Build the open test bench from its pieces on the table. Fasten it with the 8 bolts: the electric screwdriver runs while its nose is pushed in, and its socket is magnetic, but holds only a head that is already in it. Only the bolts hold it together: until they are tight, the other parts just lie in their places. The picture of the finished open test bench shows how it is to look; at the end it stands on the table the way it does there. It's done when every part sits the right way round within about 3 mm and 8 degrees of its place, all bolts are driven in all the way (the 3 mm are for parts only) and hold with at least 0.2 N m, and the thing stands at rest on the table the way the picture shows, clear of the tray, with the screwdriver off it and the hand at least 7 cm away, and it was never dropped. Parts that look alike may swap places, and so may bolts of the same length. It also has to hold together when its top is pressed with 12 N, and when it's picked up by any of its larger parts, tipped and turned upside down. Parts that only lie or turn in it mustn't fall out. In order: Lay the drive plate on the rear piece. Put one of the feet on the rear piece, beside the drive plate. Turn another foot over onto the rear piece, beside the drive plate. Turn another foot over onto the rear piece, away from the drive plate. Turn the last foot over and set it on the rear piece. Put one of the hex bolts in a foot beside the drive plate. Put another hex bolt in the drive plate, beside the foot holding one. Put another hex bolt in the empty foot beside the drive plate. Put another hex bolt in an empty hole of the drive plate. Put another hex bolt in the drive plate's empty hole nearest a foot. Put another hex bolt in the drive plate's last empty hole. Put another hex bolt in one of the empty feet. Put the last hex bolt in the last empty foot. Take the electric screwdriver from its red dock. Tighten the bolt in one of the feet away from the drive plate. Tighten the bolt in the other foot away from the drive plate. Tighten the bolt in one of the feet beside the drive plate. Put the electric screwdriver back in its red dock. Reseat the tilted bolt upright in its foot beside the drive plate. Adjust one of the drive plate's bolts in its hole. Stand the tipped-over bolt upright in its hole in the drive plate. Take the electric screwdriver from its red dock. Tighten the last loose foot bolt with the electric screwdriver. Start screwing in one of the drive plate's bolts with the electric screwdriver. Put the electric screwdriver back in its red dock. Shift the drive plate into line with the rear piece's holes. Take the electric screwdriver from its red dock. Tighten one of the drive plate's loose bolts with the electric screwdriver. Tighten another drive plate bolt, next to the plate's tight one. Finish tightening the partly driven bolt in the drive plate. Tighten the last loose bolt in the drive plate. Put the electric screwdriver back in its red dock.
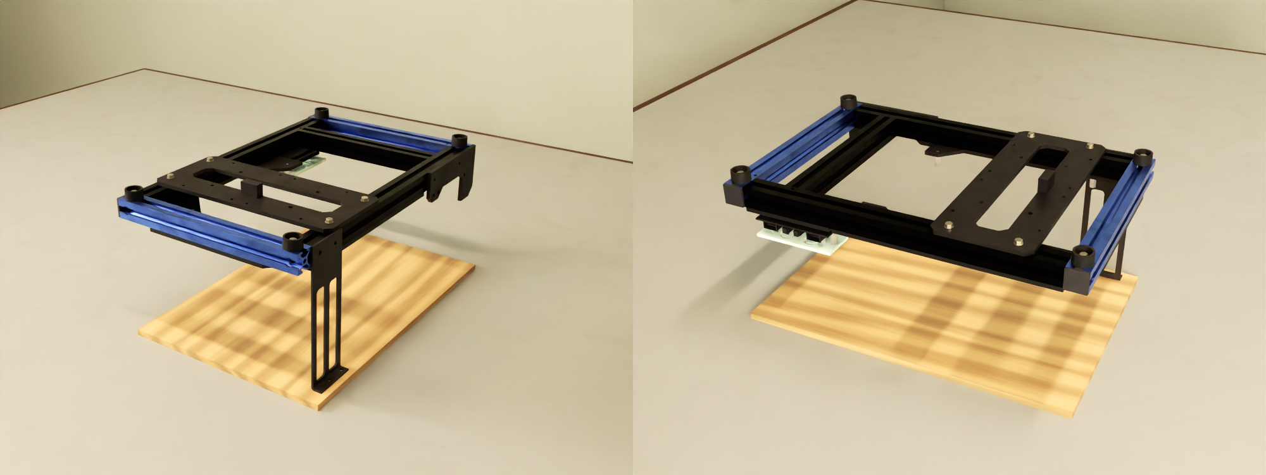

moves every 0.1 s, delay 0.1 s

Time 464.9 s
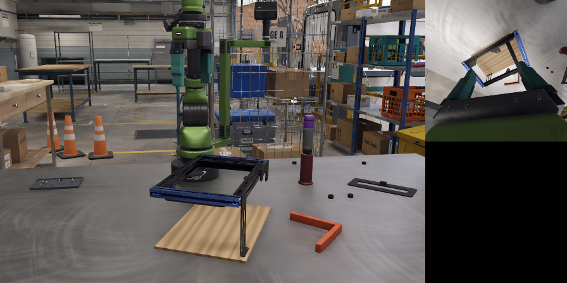C513 R491521498500600500559500581094e488477575

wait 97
R500500500500500500460
R505502501500500500460
R511505502500500499460
R521509503
R530512504500500499460
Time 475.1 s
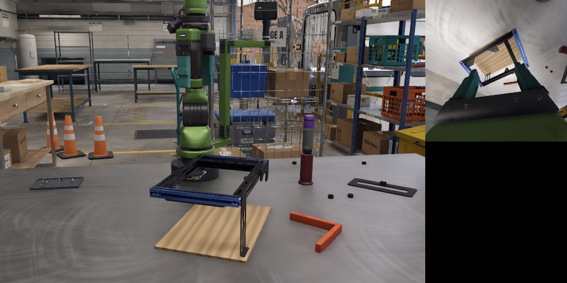C513 R494523499501600500559500581071e488477576

R536516506500500498472
R541519509
R544520511499500498500
R544521511
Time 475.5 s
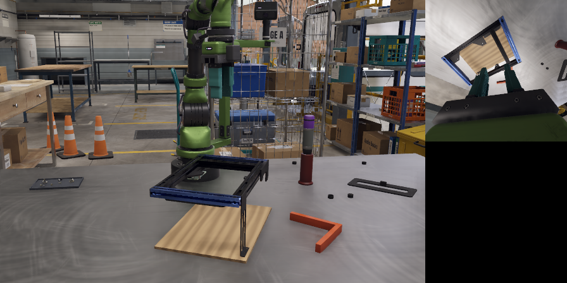C513 R511531502502600500559499581036e490476577

R545522513500501498500
R548522514
R549521514
R549520514499501499500
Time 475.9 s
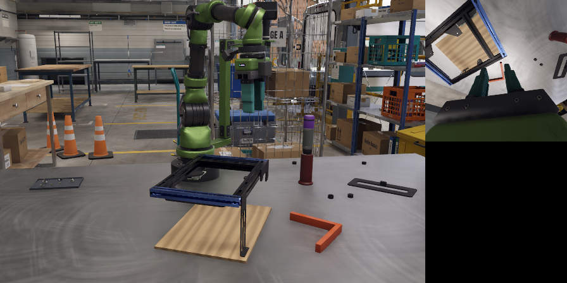C513 R532540508504600499560498580036e492477577

R547521513499501498500
R545522512
R544522513499500499500
R543522514498501499500
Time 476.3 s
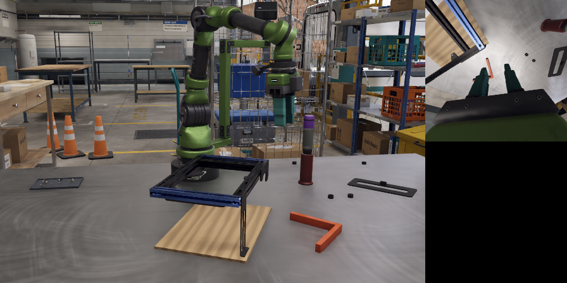C513 R552550514506600498560498580036e497478573

R543521515
R544519516499500499500
R544520516498500498500
R543522516498501498500
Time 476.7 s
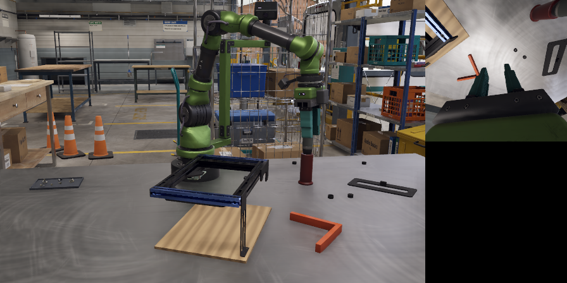C513 R572559521507600496561499579036e505481567

R543522517498501498500
R543520517498500498500
R543519518498500498500
R544518520498500498500
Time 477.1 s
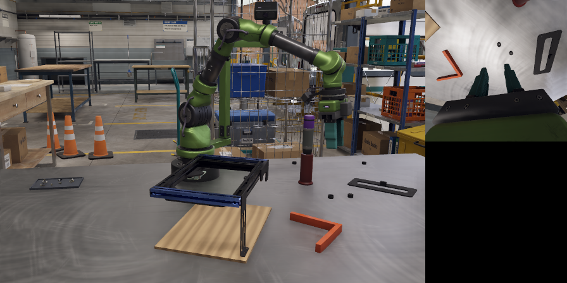C513 R591569529509599493562500579036e517486563

R543517521498500498500
R541517521497499498500
R540518521497499498500
R540519521498499497500
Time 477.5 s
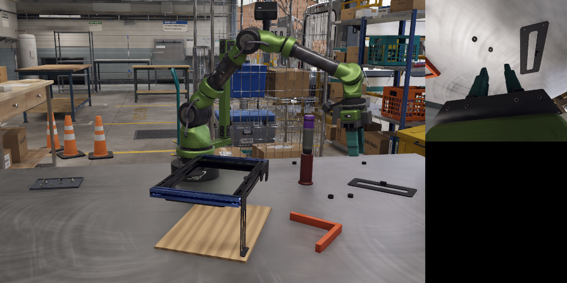C513 R610577539511599489561501579036e531494563

R540520523498499496500e527523504
R540521524498499496500
R540522524498499497500
R541521524498499497500
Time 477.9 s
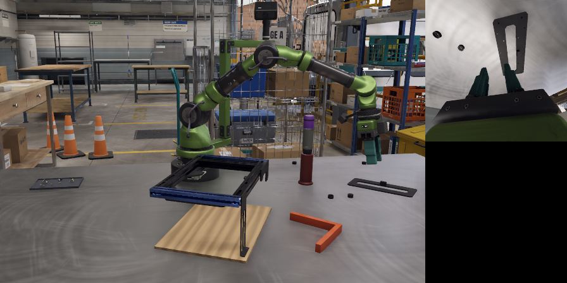C513 R628586550516598487560501580036e544504566

R534521520498499496500
R525520515498499496500
R515517509
R507514504
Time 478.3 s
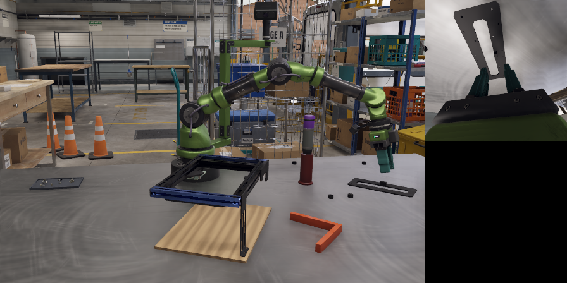C513 R641595558520597485559500580036e554517572

R502511500
R501508499
hold
R500501500
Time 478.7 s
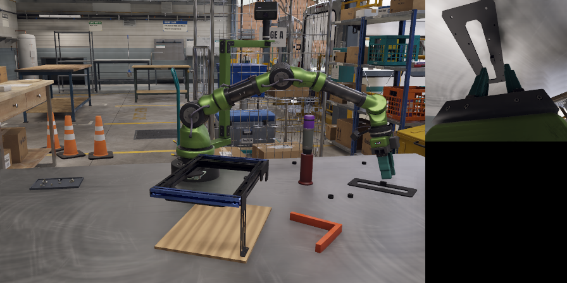C513 R642600558521597485559500580036e556521572

hold
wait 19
R500501499500499500494
R499502499
R498505500500500500500
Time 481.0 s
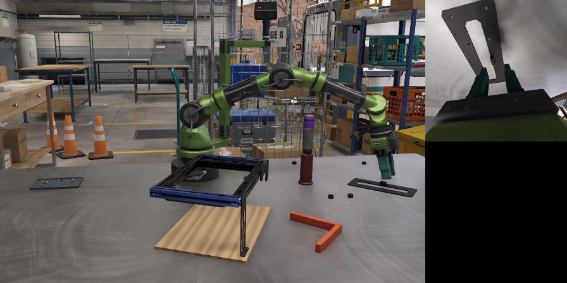C513 R642600558521597485559500581036e556521572

R498507500500501500504
R498508500
R499509500
R500508500
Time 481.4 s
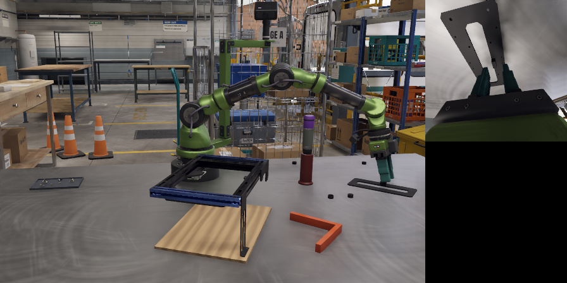C513 R641602558521597485559500580030e556521572

R500506500
R500503500
R500502500
R500502500
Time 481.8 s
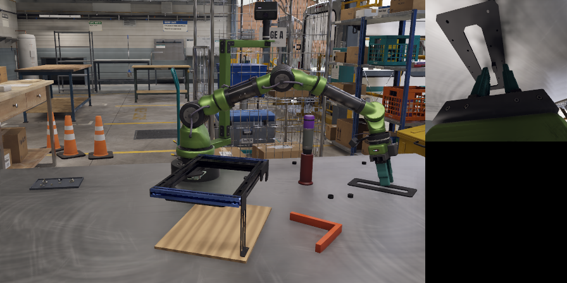C513 R641605558521597485559500580030e557522572

hold
hold
R500500500500500500470
hold
hold
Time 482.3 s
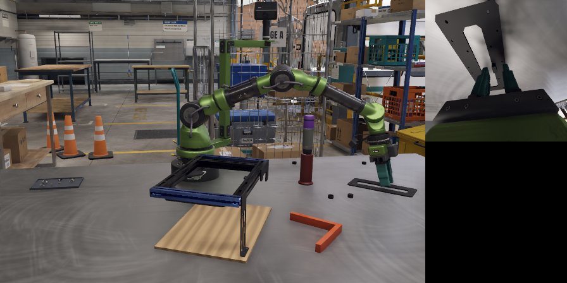C513 R641606558521597485559500580030e557523572

hold
hold
hold
hold
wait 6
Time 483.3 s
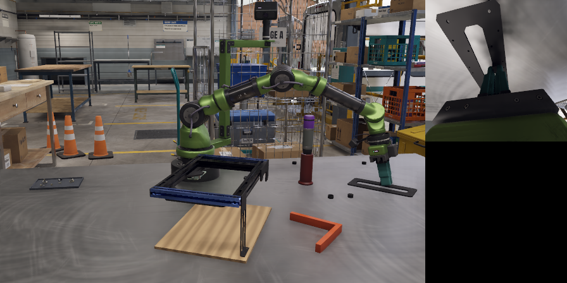C513 R641606558521597485559500580007e557523572

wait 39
R500494499
R500487498
R495480494500503500500
R487477488500508501500
R480475480500512502500
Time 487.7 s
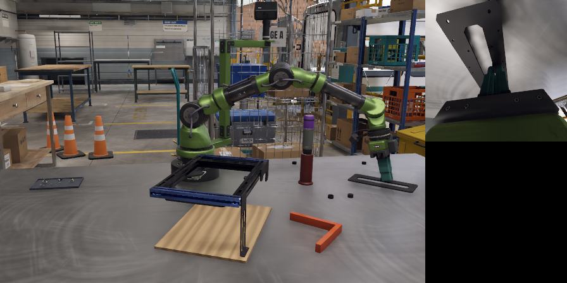C513 R641601557521597484561500579007e555520571

R475475474500516502500
R470478471500518502500
R467481472500518502500
R467483472500518502500
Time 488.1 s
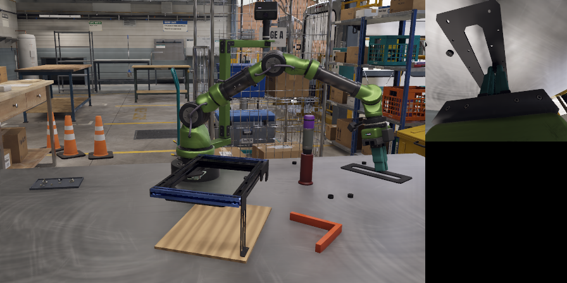C513 R630590546514597480577501564007e549510569

R468485473500518502500
R468487474500518501500e483485492
R468487475500517501500
R468486475500517502500
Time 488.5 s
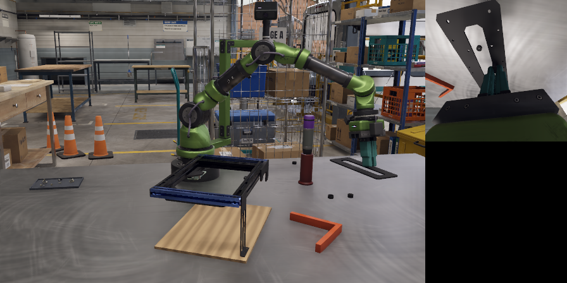C513 R615583534507597477592503540007e541501567

R467484476500518502500
R467485476500518501500
R467486476499518501500
R467487476499518501500
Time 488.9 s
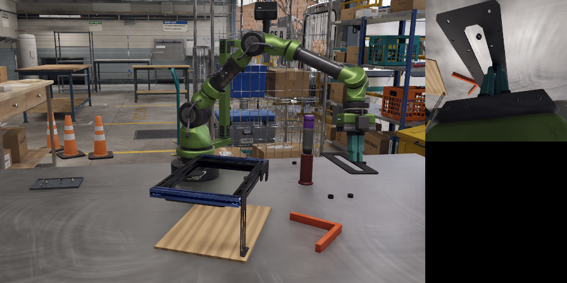C513 R601577523499597477599504514007e534495565

R466489478500518501500
R467491478500518501500
R468491477500517501500
R467491477499517501500
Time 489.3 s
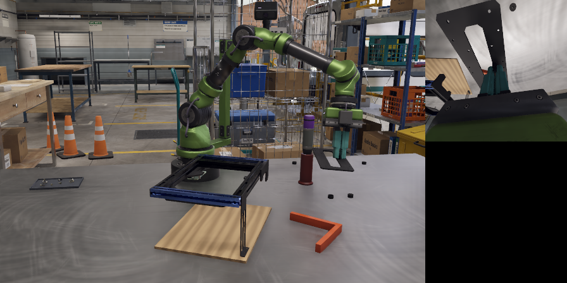C513 R586572513491597478599506486007e528492564

R465491478499518500500
R465492479500518500500
R466492480500518501500
R466493480499518501500
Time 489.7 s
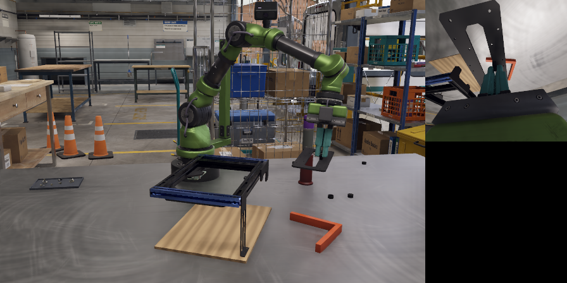C513 R571568503485597480591505460007e523489563

R467493480499517501500
R468493481499517500500
R468493481499518500500
R468493481499518500500
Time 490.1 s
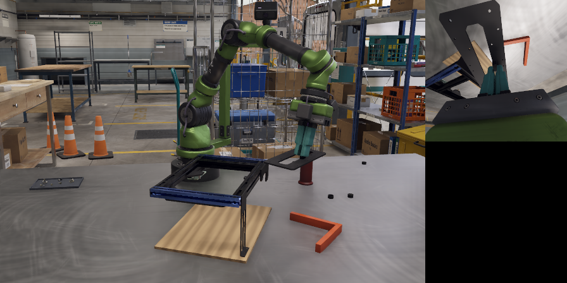C513 R556565494480597484577505436007e520488561

R468494482500518501500
R469496482499517501500
R469497482499517500500
R469497483499518500500
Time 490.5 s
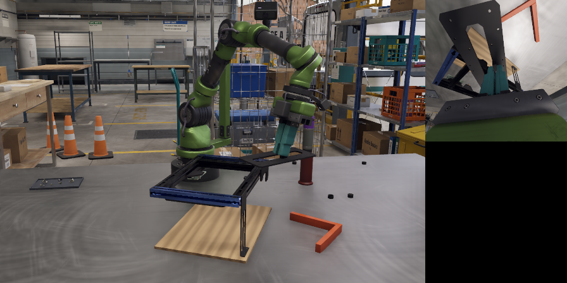C513 R542562485475596489556505418007e518489557

R468497483499518500500
R468497484499518500500
R468498485499517500500
R467499485499517500500
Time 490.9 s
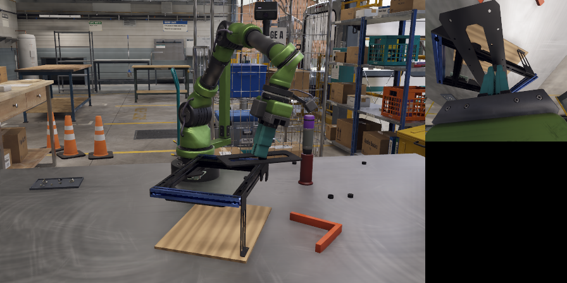C513 R528561478474596495531504405007e516491552

R467500485499518500500
R467501485499518500500
R467501485499517500500
R468501486499517500500
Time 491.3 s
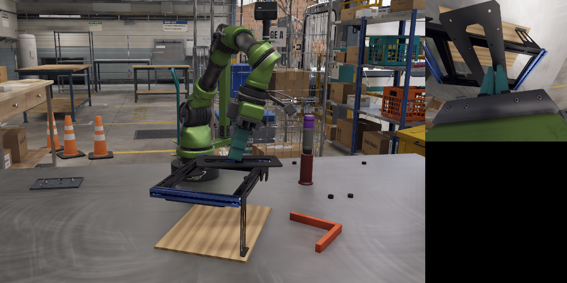C513 R513561471473596501504502400007e513494546

R468502487499518500500
R473505489499516500500
R478508491499512500500
R486509494499508500500e492505492
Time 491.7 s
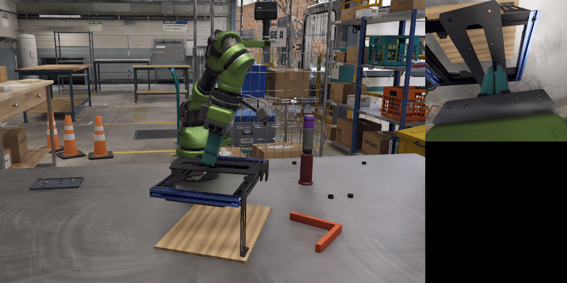C513 R500562465475597507478501402007e510498538

R492510497499505500500
R496509498
R499508498
hold
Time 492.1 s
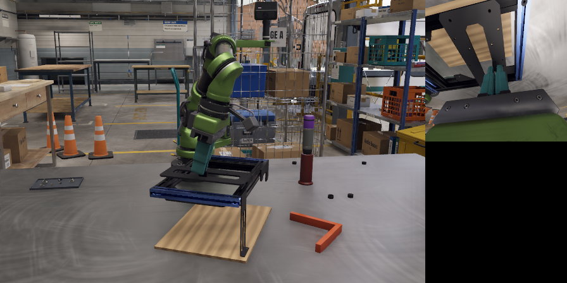C513 R495566463475597508470500405007e508500536

hold
hold
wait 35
R500501500
hold
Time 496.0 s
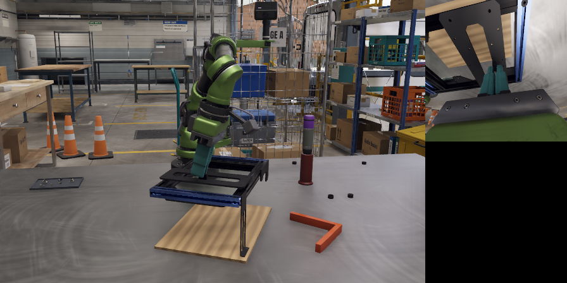C513 R495567463475597508470500405007e508500535

R501502500
R501503500
R500503500
R500503501
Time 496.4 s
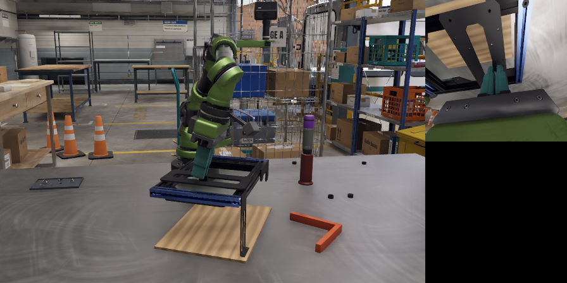C513 R495569463475597508470500405007e508501535

R500504501
R501503500
hold
R501503500
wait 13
R501503499
hold
